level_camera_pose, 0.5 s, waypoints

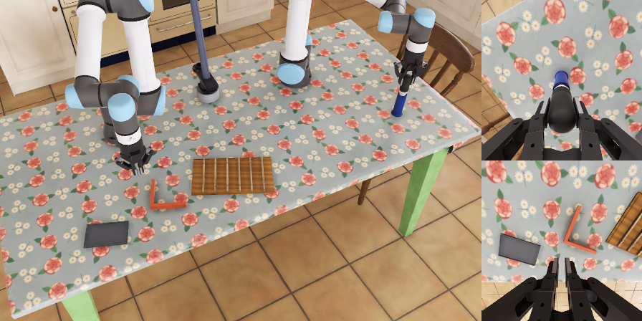R -363 1190 1069, 0 100 -1, 91 0 42, 10. L 659 1207 1560, 0 100 -3, -100 0 -3, 36. Camera 2151, -1 73 68, 100 1 0
R409798517500600499591500542010 L665802640500600497400500497036

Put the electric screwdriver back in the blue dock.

L665802640499600497400499499060
